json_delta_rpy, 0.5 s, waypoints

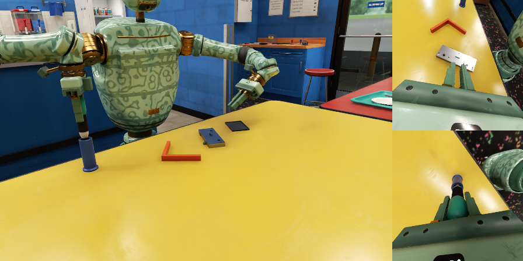R 390 -389 178, 0 0 -100, -87 49 0, 34. L 508 153 126, -20 -76 -62, -97 25 0, 12. Base. Camera 1215 -626 411, -72 60 -35, 65 76 -3

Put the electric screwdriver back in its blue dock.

{"right": {"position": {"x": 0.0, "y": 0.0, "z": -4.3}, "rotation": {"roll": 0.0, "pitch": 0.0, "yaw": -0.1}, "grip": 0.22}, "left": {"position": {"x": -0.1, "y": 0.3, "z": -0.1}, "rotation": {"roll": -0.1, "pitch": 0.0, "yaw": -0.1}}}
